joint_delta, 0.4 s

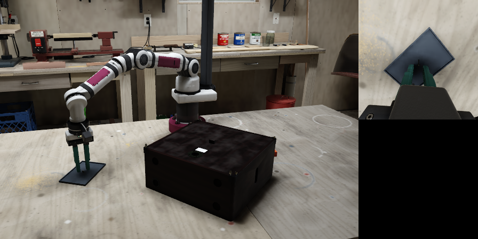R joints 55 70 45 -26 78 91, 307 -458 27, -7 -1 -100, -23 97 0, 20. Camera 1333 -389 553, -91 24 -34, 26 97 0

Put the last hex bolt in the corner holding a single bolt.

R499499518507475465492
